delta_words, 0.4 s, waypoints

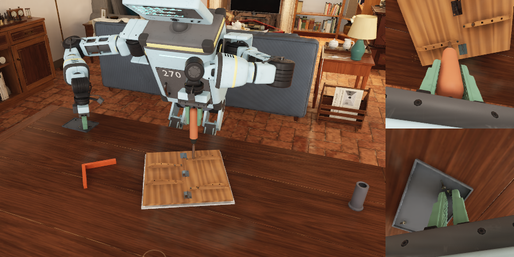R -512 767 1366, -5 100 -2, 35 0 -94, 10. L 8 590 1091, 0 100 -1, -94 0 34, 32. Base. Camera 784, 0 50 87, 100 -1 0

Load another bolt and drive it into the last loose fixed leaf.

R left 2 near 1 tipaway 0 L down 5 tipaway 0 close 31 B500500500
